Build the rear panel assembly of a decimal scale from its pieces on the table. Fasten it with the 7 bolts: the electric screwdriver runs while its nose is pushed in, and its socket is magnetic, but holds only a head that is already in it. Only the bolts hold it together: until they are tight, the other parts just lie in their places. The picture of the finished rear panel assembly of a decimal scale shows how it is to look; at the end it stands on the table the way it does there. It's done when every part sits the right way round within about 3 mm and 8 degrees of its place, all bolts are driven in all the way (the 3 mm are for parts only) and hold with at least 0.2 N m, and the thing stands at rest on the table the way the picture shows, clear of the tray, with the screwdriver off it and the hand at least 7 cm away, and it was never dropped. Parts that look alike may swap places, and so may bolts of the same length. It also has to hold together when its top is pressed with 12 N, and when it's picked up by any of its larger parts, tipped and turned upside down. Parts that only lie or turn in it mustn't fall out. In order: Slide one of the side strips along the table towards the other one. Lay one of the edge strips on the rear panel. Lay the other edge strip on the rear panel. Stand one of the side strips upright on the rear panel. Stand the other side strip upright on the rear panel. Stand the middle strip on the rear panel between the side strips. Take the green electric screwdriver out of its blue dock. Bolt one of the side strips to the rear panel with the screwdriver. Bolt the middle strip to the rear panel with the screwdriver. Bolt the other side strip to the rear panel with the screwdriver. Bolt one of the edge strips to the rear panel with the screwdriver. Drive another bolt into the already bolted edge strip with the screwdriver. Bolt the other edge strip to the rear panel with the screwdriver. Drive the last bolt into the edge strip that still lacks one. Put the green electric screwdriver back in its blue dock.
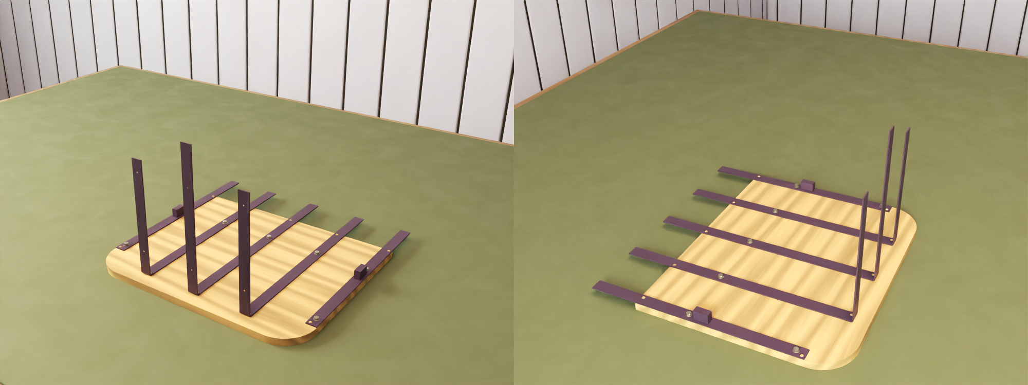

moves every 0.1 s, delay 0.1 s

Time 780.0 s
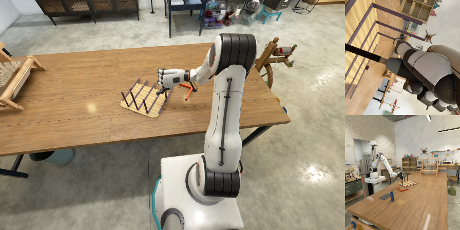C558 R478659421437530572424495435000t592636612i531554600m508554579r483556575l459564574e539559330

hold
hold
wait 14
R501499499
R501500499
R501501499
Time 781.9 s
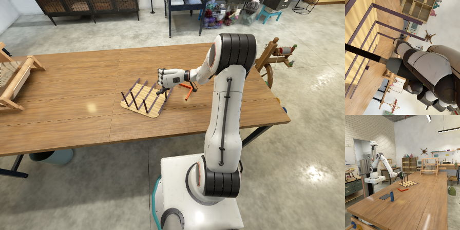C558 R478659421437530572424495435000t592636612i531554600m508554579r483556575l459564574e539560330

R501502499
R501502499
R501502499
hold
hold
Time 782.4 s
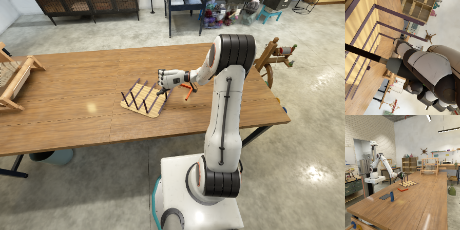C558 R478661421437530572424495435000t592636612i531554600m508554579r483556575l459564574e539560330

hold
hold
hold
hold
hold
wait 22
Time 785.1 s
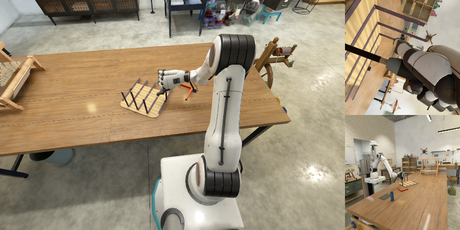C558 R478661421437531571424495435000t592636612i531554600m508554579r483556575l459564574e539560331

hold
hold
hold
hold
hold
hold
hold
hold
hold
hold
hold
hold
hold
hold
hold
hold
hold
hold
hold
hold
hold
hold
hold
hold
hold
hold
hold
Ri501501496
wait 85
R501501499
R500502499
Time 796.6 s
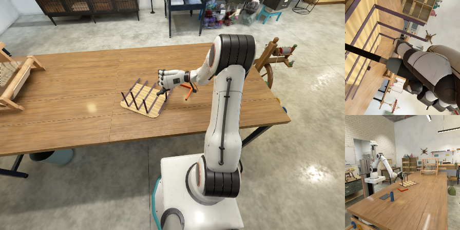C558 R478661421437530572424495435000t592636612i531554600m508554579r483556575l459564574e539561331

R500502500
R500502500i500501496
R500504500
R500504499500501500500
R500503499
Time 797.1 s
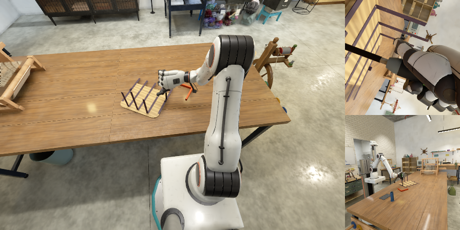C558 R478663422437531571424494436000t592636612i531554599m508554579r483556575l459564574e539561331

Ri500501496
hold
R500502498
R501502498
hold
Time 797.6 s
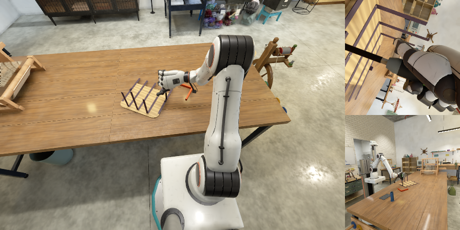C558 R478663422438532572423494436000t592636612i531554599m508554579r483556575l459564574e539561331

hold
hold
hold
R500502498
hold
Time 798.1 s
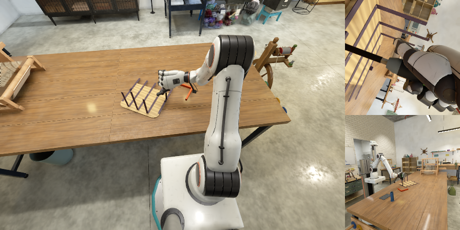C558 R478663422438532572423494436000t592636612i531554599m508554579r483556575l459564574e539561331

hold
R501502498501501500500
hold
R500502498
hold
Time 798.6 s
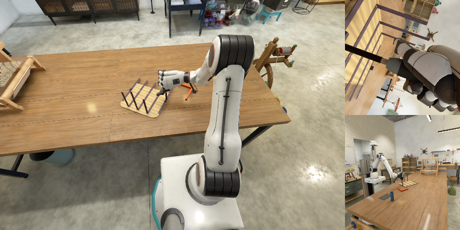C558 R479663422439532572423494437000t592636612i531554599m508554579r483556575l459564574e538561331

hold
hold
hold
hold
R501502499
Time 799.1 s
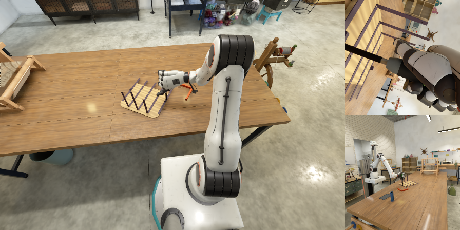C558 R478663422439532572423494437000t592636612i531554599m508554579r483556575l459564574e538561331

hold
R501502498501501501500
hold
hold
Ri500501496
